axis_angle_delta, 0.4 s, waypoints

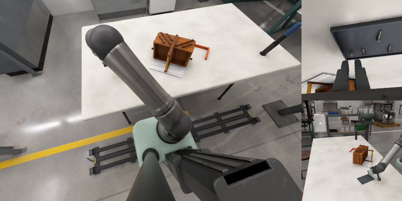R 591 138 36, 13 -66 -74, 98 19 0, 10. Base. Camera -11 134 622, 39 -11 -91, -28 -96 0

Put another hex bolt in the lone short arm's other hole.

position: 0.0 0.0 -1.2; rotation: -0.04 0.01 -1.00 1.9
base: 0.0 0.0 0.0
